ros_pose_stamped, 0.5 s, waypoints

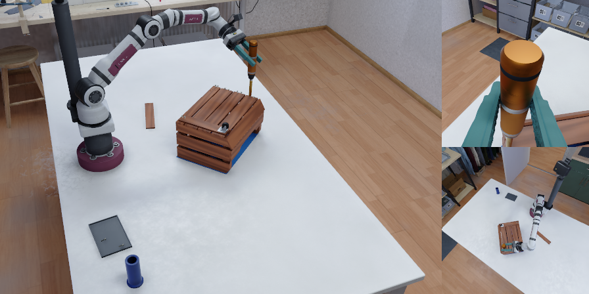R 605 -23 320, 43 -77 -46, -87 -49 1, 31. Camera -82 -1475 1144, 28 74 -61, 94 -35 2
pose: {position: {x: 0.6053, y: -0.0226, z: 0.3203}, orientation: {x: 0.739, y: -0.431, z: 0.445, w: 0.264}}
gripper: {position: 0.0308}

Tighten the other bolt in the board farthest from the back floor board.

pose: {position: {x: 0.6053, y: -0.0225, z: 0.3149}, orientation: {x: 0.739, y: -0.432, z: 0.445, w: 0.264}}
gripper: {position: 0.0012}
